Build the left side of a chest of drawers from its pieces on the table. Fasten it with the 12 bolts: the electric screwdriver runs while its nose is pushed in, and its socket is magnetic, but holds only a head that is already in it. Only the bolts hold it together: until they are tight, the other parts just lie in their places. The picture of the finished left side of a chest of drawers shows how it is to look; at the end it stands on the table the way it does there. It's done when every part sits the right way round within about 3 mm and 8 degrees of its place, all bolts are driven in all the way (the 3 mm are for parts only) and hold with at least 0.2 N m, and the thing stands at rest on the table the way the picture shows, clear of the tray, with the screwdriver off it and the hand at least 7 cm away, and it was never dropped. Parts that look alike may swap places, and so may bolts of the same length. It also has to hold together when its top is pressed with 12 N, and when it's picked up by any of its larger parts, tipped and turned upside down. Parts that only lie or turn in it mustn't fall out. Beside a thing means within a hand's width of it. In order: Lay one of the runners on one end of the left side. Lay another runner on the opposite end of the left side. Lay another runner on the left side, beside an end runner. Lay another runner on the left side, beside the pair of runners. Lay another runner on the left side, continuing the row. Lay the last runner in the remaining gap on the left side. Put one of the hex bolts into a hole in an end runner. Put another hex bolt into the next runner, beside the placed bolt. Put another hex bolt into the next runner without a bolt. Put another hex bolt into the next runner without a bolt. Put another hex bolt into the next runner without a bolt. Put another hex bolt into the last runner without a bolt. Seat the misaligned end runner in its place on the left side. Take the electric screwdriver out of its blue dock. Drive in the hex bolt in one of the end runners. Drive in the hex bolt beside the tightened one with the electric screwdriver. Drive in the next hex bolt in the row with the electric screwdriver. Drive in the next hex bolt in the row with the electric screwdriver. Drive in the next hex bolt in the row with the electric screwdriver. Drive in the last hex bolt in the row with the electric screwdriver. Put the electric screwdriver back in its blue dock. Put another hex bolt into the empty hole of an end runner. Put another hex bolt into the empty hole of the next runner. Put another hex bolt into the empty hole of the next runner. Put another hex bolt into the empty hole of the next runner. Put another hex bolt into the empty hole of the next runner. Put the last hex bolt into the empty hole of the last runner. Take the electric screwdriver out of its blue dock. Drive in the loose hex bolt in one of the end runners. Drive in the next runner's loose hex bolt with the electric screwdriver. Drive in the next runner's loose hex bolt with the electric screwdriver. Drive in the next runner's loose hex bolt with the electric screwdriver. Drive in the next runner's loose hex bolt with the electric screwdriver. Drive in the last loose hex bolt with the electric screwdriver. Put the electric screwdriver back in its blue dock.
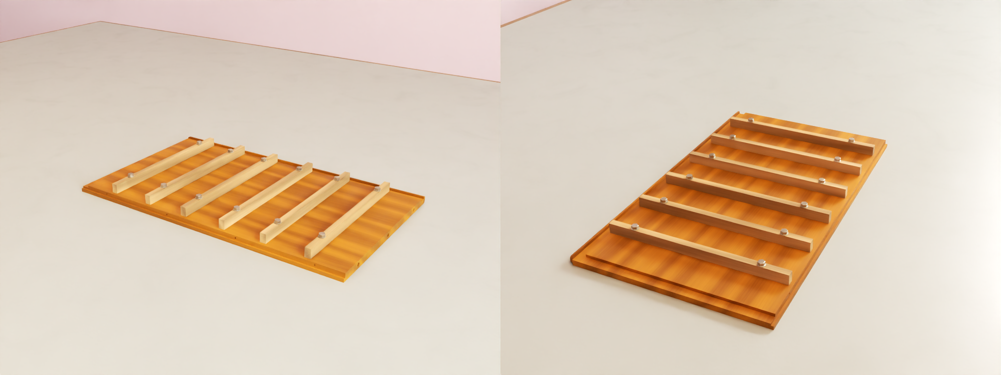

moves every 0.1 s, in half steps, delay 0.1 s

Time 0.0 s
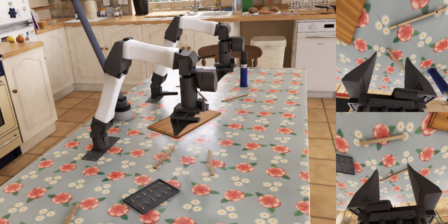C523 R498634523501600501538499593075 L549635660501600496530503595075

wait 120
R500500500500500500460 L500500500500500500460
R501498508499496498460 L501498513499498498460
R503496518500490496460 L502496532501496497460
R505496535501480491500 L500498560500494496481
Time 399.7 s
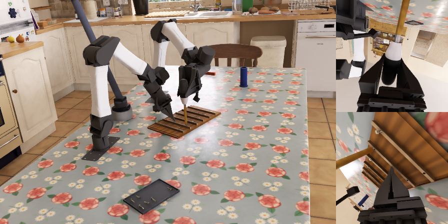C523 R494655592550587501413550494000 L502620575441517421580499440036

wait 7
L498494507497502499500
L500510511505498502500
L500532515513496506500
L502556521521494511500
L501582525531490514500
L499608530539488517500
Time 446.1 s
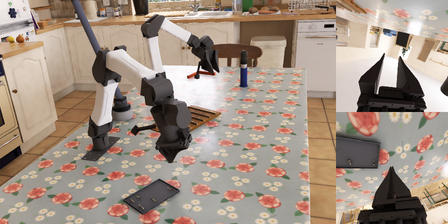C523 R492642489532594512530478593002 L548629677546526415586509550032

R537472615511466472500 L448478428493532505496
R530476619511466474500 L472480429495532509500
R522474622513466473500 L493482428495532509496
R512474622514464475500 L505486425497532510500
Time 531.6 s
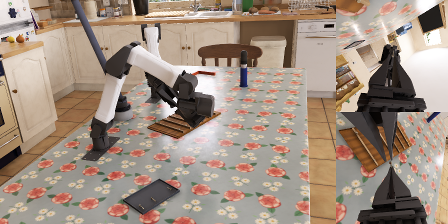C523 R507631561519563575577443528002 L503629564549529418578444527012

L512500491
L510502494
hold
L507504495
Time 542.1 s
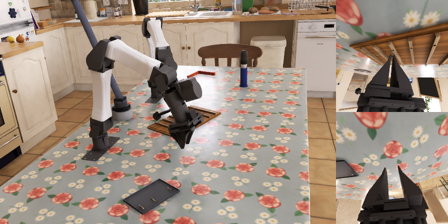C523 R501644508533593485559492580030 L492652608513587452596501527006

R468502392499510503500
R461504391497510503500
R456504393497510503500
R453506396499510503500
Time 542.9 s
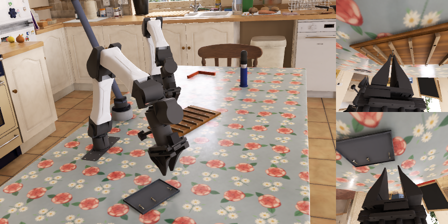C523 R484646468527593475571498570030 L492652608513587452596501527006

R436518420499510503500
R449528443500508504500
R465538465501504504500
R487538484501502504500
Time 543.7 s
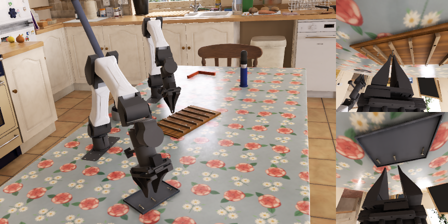C523 R474653456523593473575501566030 L492652608513587452596501527006

hold
hold
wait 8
R500516506503500501496
R503518507503496501500 L499510503
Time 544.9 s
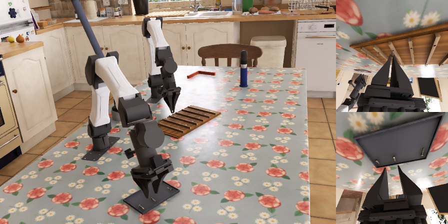C523 R474653456523593473575501566030 L492652608513587452596501527006

R506520510504492500496 L498512501
R510522509504490500500 L498514501
R512524508503490501496 L501514502
R512526508
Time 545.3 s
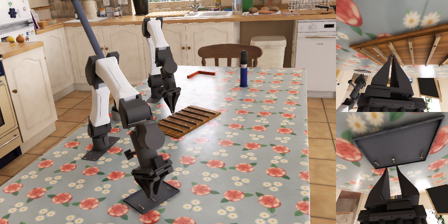C523 R475655456524594474573500569019 L492652608513587452596501527006

R510528509503498501496 L498512501
R506530509
R505530507503500501496
R503528507
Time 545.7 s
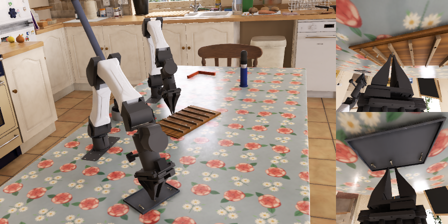C523 R476657457524594474572500570011 L492653608513587452596501527006

R503524507
R503520507
hold
R502518506503500501497
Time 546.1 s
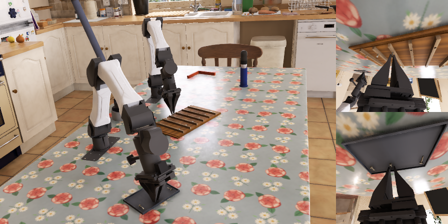C523 R477659457524594474572500570011 L492653608513587452596501527006

hold
R502518506503500501497
hold
R500518506
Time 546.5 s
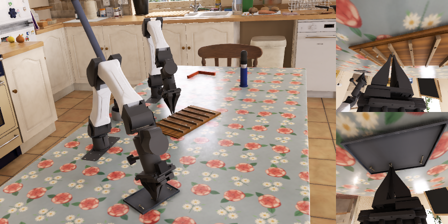C523 R477659457525593474572500570002 L492653608513587452596501527006

hold
hold
R500518506503500503505
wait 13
L498512501
hold
L498512501502500499504
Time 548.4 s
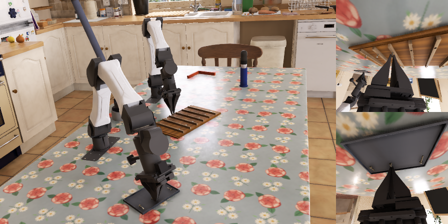C523 R477659457525593474572500570002 L492654608513587452596501527006

hold
hold
hold
hold
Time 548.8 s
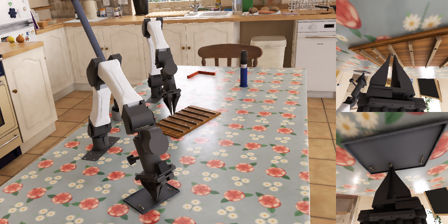C523 R477659457525593474572500570002 L492654608513587452596501527010

L498506501
L500504500500500500505
L499496498499500498500
L498488494497500497500
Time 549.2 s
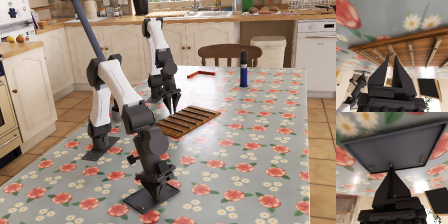C523 R477659457525593474572500570002 L492654608513587452596501527015

L500474496
L500462496
L502452495
L504450494
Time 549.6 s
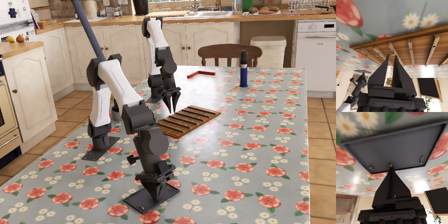C523 R477659457525593474572500570002 L492650608513587452596500527015

L502462495
L501476497
L502486499497500499500
hold
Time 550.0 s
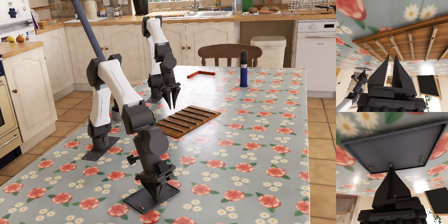C523 R477659457525593474572500570002 L492647608513587452596500527015

hold
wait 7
R503502503500500500500 L503492490497502497497
R509474496497500499500 L506496478494504491500
R514452499497500497500 L513496463490508485500
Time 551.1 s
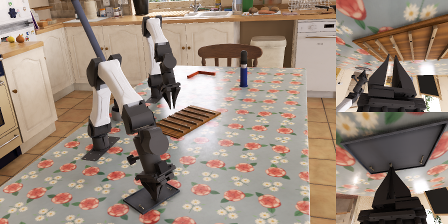C523 R477659457525593474572500570002 L492647607513586451596500526012

R520438507500498494500 L520496447486510475500
R529442529505498491500 L522492435484512470500
R537452561513498489500 L523488428482512466500
R547464587521496487500 L523482427480512465500
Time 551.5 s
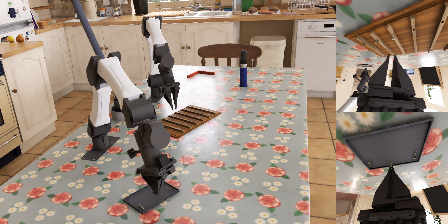C523 R479653461526594479571496570002 L496646599523579443597488522012

R551474602525496488500 L522476425480510465500
R549482614530496488500 L520472425478508466500
R542484619535498491500 L516472427480506467500
R538480618536498492500 L513468430480506467500
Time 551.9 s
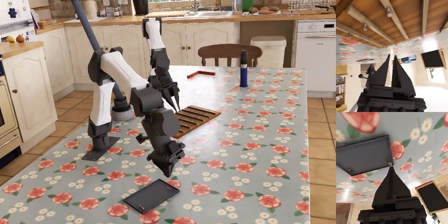C523 R489649479534594495568479571002 L499642587535565433593470519012

R534476620536498494500 L510464434479504468500
R529472624535498497500 L506462439479502468500
R525468623535500497500 L504460445479502469500
R521466623534500499500 L501462448482500471500
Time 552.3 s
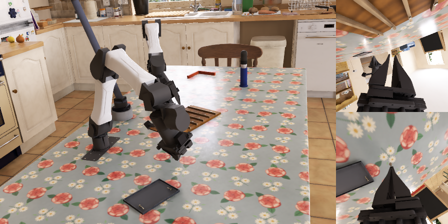C523 R496646500537591517566461565002 L501636576545548425586454522012

R514464622535500501500 L502462450483500474500
R511462620536500505500 L504468451486498480500
R508462617537500507500 L514478458
R512464611538500509500 L517486466495498493500
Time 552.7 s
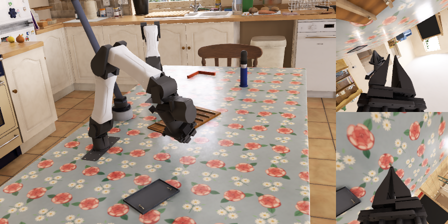C523 R499640521536586537566449555002 L502631569551535421579445527012

R520470610539500511500 L513490473
R525474608540500514500 L512492480
R527480607542500518500 L512494487
R525484602540500521500
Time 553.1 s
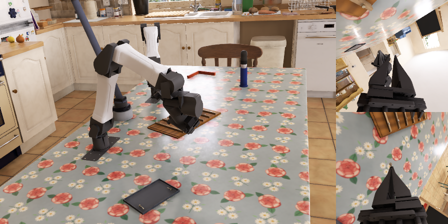C523 R503635541531576557569441543002 L503630565551533421578444527012

R525482596536500520500
R522480582529500519500
R519482564524500516500
R512488541515500511500
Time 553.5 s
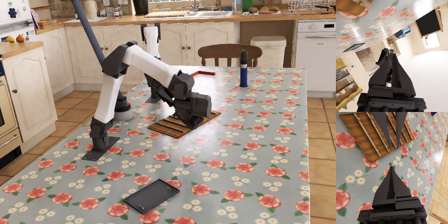C523 R506632558521566572575442531002 L503629565551533421578444527012

R508494525509500507500
R505496513506500504500
R506498509
hold
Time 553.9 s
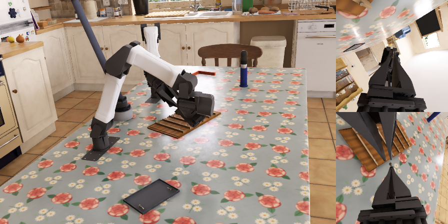C523 R507631561519563575577443528002 L503629565551533421578444527012

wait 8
L508498493
L510496492
L509496490
L510496487
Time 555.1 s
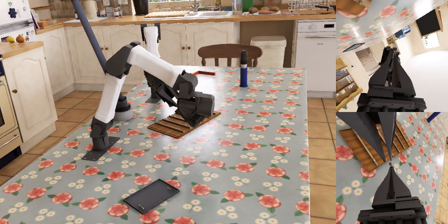C523 R507631562519563575578443528002 L504629564552533421578444528012

L510498487
L510498487
L509500490
L509500490
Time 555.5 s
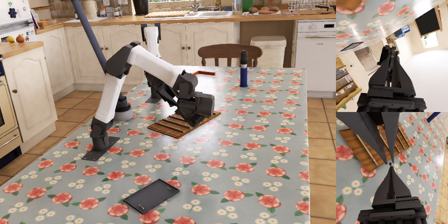C523 R507631562519563575577443528002 L504628562552532421578444529012

L508502493
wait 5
L502514499504502500500
L499522503506502500500
L496524506
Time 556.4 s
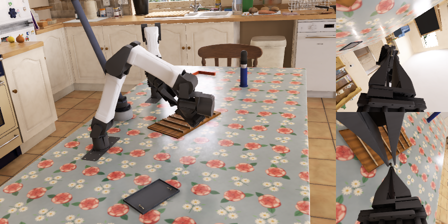C523 R507631562519563575577443528002 L505627562552532421578444529012

L494524507
L496524506
L495520504
hold
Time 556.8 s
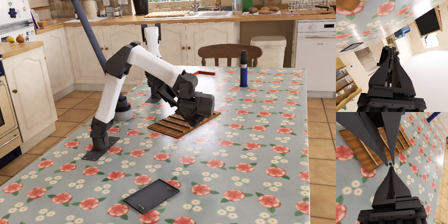C523 R507631562519563575577443528002 L505629562552533421578444528012

hold
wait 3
L496516501502500499497
hold
L494516502503500501497
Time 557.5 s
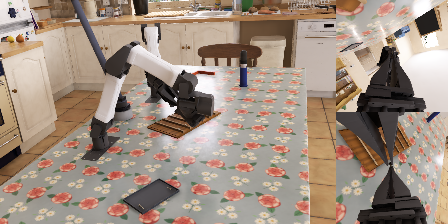C523 R507631562519563575577443528002 L505629562552532421578444528008

hold
L494516502
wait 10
R504498505504500500514
R504498505504500500510
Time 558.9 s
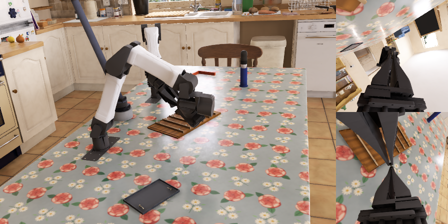C523 R507631562519563575577443528015 L505629562553532421577444529006

hold
hold
L502512510
L515502522504502505500
L523504542507506512500
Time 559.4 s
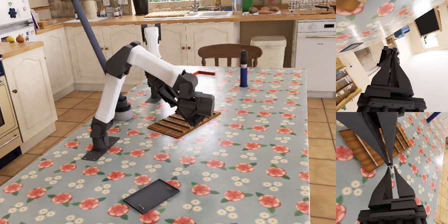C523 R507631562519563576577443528012 L505629563552533421578444528006

L535506566511508517500
R505502496501500502500 L536514587516508524500
R509504484 L529520600517510528500
R509508479496498501500 L515528610518510534500
